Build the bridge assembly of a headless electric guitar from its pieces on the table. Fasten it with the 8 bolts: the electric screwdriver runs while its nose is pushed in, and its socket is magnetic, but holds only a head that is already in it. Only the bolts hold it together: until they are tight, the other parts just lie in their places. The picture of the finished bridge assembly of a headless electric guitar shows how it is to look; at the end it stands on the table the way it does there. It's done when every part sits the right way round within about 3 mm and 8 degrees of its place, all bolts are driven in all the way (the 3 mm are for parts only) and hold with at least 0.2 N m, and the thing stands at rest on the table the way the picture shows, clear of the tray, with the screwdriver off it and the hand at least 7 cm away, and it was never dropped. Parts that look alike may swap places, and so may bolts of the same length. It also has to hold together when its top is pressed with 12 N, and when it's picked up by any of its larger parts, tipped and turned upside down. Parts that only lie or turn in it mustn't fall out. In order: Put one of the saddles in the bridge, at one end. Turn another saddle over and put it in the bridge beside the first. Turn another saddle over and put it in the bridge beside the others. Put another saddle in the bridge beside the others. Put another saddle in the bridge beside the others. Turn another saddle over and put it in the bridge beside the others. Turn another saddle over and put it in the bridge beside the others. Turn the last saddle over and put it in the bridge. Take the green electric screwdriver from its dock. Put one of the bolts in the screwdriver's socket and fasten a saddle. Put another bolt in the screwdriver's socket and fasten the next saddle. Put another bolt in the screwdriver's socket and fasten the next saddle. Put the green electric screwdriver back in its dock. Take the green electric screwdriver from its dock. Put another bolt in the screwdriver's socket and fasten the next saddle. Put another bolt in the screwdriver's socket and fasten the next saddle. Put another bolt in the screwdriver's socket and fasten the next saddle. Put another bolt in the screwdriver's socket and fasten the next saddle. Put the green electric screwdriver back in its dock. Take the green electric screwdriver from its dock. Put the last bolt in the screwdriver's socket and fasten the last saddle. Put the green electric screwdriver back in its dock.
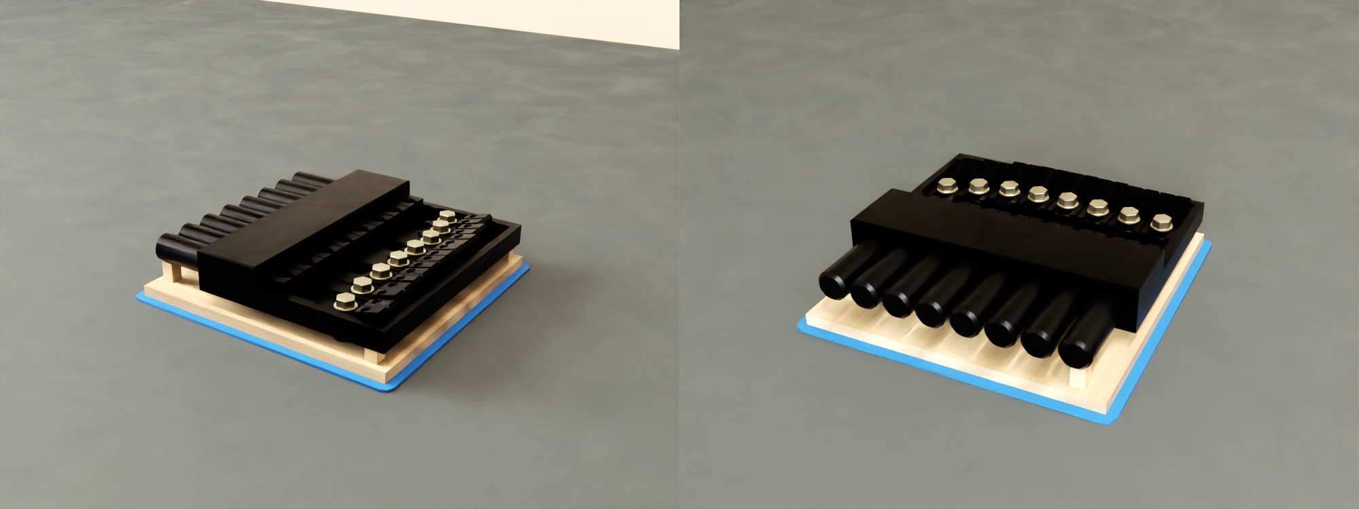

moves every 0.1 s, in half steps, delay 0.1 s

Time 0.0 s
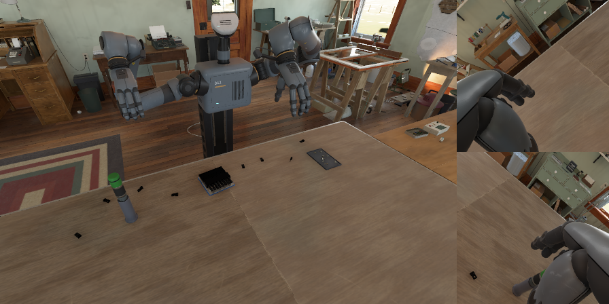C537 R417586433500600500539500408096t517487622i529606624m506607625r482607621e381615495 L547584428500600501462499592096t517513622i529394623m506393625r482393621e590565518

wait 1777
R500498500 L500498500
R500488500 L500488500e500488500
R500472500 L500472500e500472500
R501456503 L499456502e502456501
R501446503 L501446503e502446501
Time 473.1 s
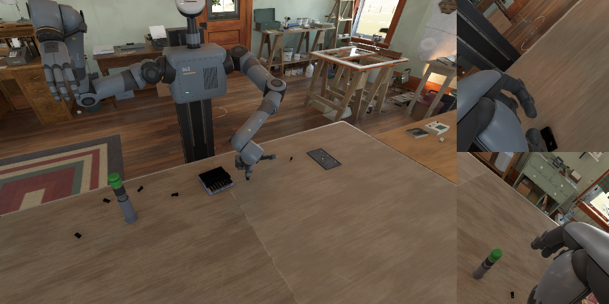C537 R379563419500600500537500407096t517487622i529606623m506607625r482607621e345592481 L518674440500600500527500404004t518468606i525439607m506456572r487460564e550598492

L505516498500484500500i500497502m500500503
L503514497r500500503
hold
L500500500
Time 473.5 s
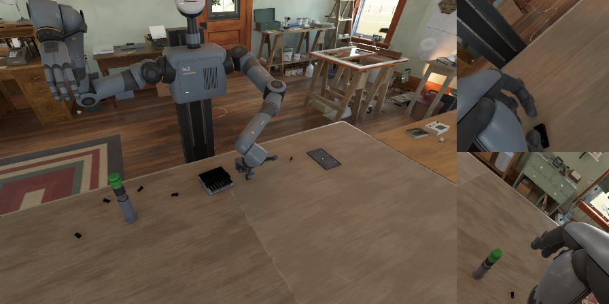C537 R380563419500600500537500407096t517487622i529606623m506607625r482607621e345592481 L519676440499600500536500407008t517470607i525437609m506456575r487460567e550600493

hold
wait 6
L500502500
L500506500
L500508500
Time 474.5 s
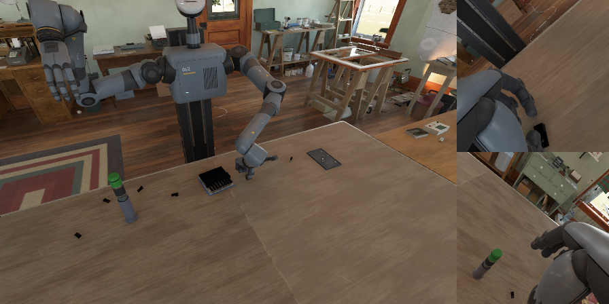C537 R379563419500600500537500407096t517487622i529606623m506607625r482607621e345592481 L519677440499600500536500407008t517471607i525436609m506456575r487460567e550600493

L500508500
L500506500
L500506500
hold
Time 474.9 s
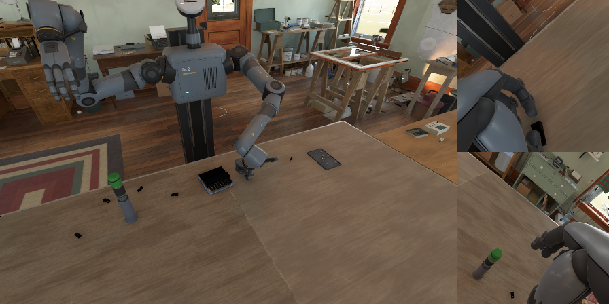C537 R379563419500600500537500407096t517487622i529606623m506607625r482607621e345592481 L519678440499600500536500407008t517471607i525436609m506456575r487460567e549601493

L499504502
L502504501
hold
L500502500
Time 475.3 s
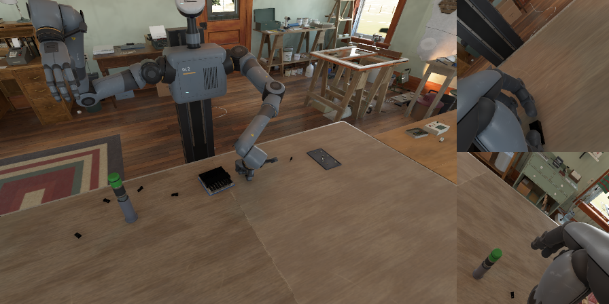C537 R379563419500600500537500407096t517487622i529606623m506607625r482607621e345592481 L519679440500600500536500407008t517471607i525436609m506456575r487460567e549601493

L500504500
L500504500
hold
L500500500t500501501
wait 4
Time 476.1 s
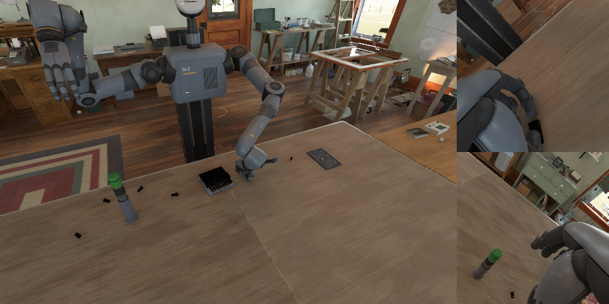C537 R379563419500600500537500407096t517487622i529606623m506607625r482607621e345592481 L519679440500600500536500407008t517470608i525436609m506456575r487460567e549601493

hold
Lt500501501
hold
Lt500502501
hold
Li500501500
Lt500496500i500505500
hold
Lt500496500i500505500
L499502502t500502500i499505500
Lt500502500i500501500
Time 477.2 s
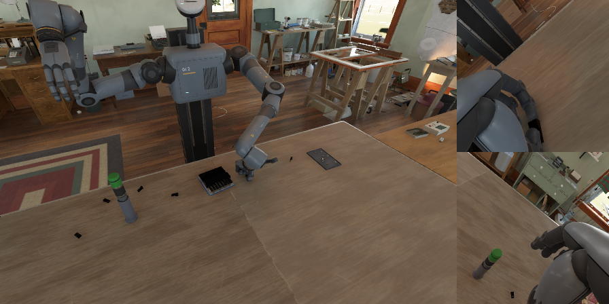C537 R379563419500600500537500407096t517487622i529606623m506607625r482607621e345592481 L519679440500600500536500407003t517468608i525441609m506456575r487460567e549601493

Lt500499499i500502498m500500499r500500499
Lt501495498i500503497m500500497r500500497
Lt501493498i500505497
Lt501494498m500500497r500500497
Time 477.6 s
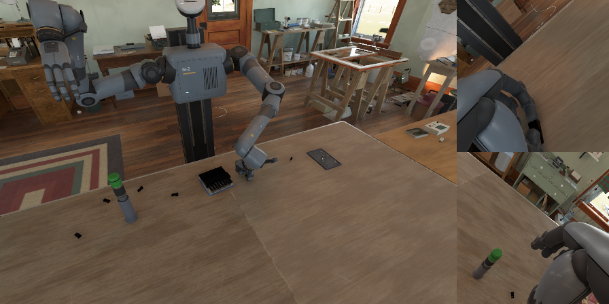C537 R379563419500600500537500407096t517487622i529606623m506607625r482607621e345592481 L519679440500600500536500407003t517469607i525443608m506456573r487460566e549601493

Lt501495498i500506498m500500497r500500497
Lt501494498m500500497r500500497
Lm500500497r500500497
Lm500500497r500500497
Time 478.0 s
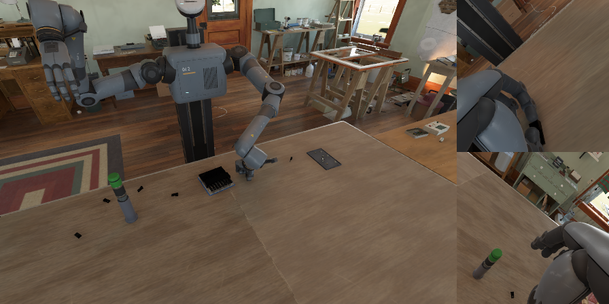C537 R379562419500600500537500407096t517487622i529606623m506607625r482607621e345592481 L519679440500600500536500407000t517467607i525444608m506456570r487460562e549601493

Lm500500497
Lm500500497r500499498
Lm500500497r500499498
Lm500499498
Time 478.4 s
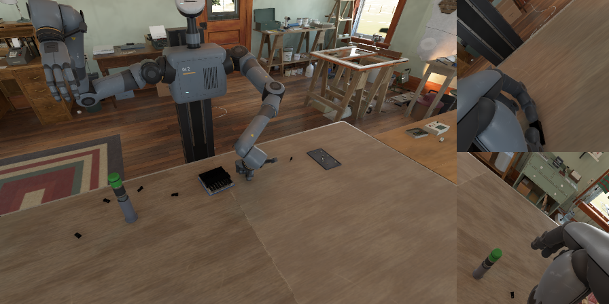C537 R379563419500600500537500407096t517487622i529606623m506607625r482607621e345592481 L519679440500600500536500407000t517467607i525445608m506456566r487460559e549601493

Lr500499499
Lm500499499
Lr500499499
L500500500r500499499
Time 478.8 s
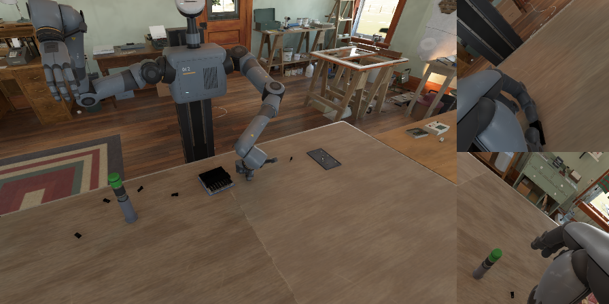C537 R379563419500600500537500407096t517487622i529606623m506607625r482607621e345592481 L519679440500600500536500407001t517467607i525445608m506455564r487458557e549601493

L500496500
L500490500
L500482500t502493497i500506497
L500476500
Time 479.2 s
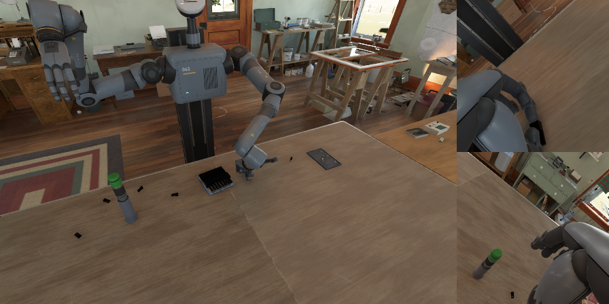C537 R379563419500600500537500407096t517487622i529606623m506607625r482607621e345592481 L519678440500600500536500407001t517467607i525445608m506455563r486457556e549601493

L498472499t502492497
L499474497
hold
L500496500
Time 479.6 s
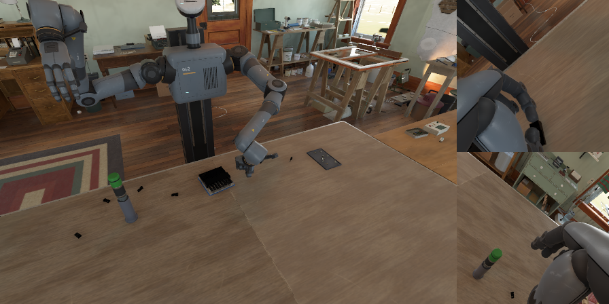C537 R379562419500600500537500407096t517487622i529606623m506607625r482607621e345592481 L518673440500600500536500407000t517467608i525445608m506455563r486457556e551599493

Li500507497
hold
hold
hold
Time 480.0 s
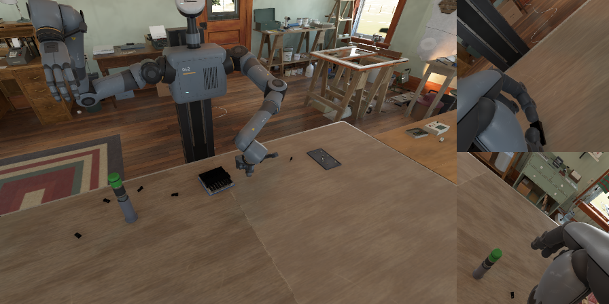C537 R379563419500600500537500407096t517487622i529606623m506607625r482607621e345592481 L518673440500600500536500407000t517467608i525445609m506455563r486457556e551599493

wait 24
L497494501500498500500
L490474502
L477454503498496499500
L453446503500490500500
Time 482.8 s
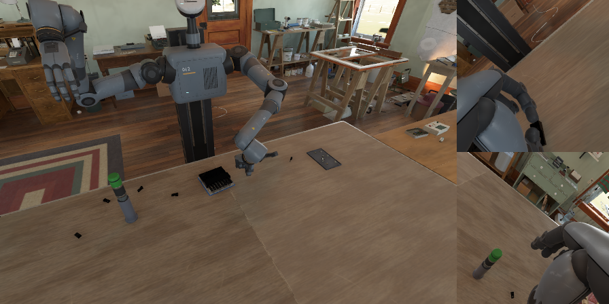C537 R379563419500600500537500407096t517487622i529606623m506607625r482607621e345592481 L518670440500600500537500407000t517467608i525445609m506455563r486457556e552598493

L430452504500486500500e495482491
L413472503500484500500
L405490502500482500500
L403500501502480501500
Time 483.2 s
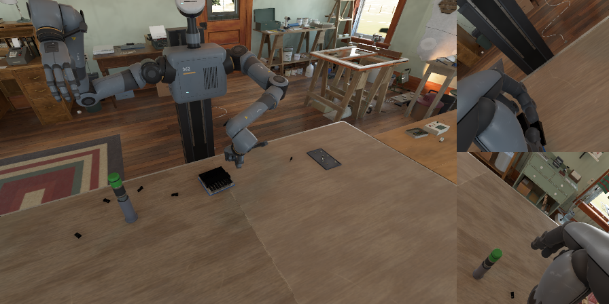C537 R379562419500600500537500407096t517487622i529606623m506607625r482607621e345592481 L504661441500600499545499411000t517467608i525445609m506455563r486457556e551595492

L405502502499480502500e466508483
L407508503499480502500
L413516503499482502500
L433526503500486500500
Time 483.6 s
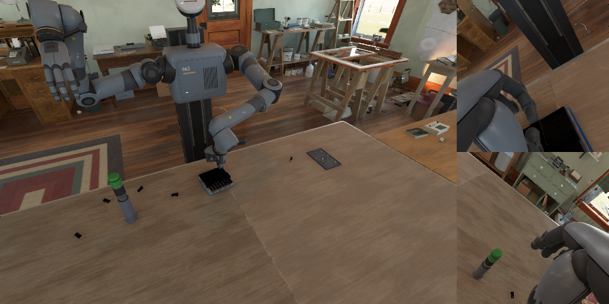C537 R379562419500600500537500407096t517487622i529606623m506607625r482607621e345592481 L484662441500600500558500418000t517467608i525445609m506455563r486457556e543597488

L455530502500492500500
L480532500499496502500
L496530500
L500524500
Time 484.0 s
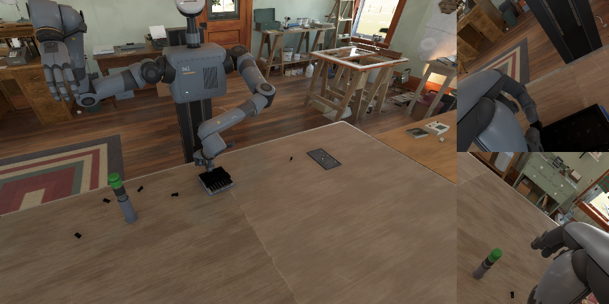C537 R379563419500600500537500407096t517487622i529606623m506607625r482607621e345592481 L473668442500600501563500423000t517467608i525445609m506455563r486457556e537601487

L499516502
L500508500
hold
hold
